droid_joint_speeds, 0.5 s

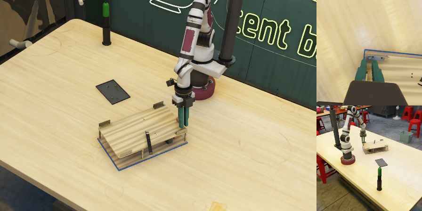R joints -12 23 126 11 29 -74, 331 107 94, 10 16 -98, 89 -46 1, 11. Camera 1498 624 1301, -66 -36 -66, -52 85 5

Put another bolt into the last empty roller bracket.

[0.24, -0.22, 0.05, -0.47, 0.28, 0.00, 0.86]
